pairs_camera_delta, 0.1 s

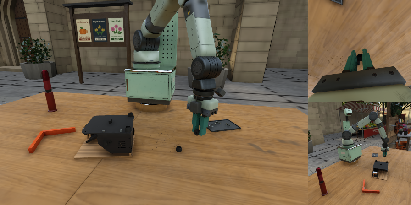R 164 100 601, -1 95 31, 63 25 -73, 20. Camera 353, 0 -95 -32

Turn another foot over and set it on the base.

position x=-43 y=-30 z=-4 rotation rx=+5.0 ry=+6.0 rz=-5.1 grip=-19
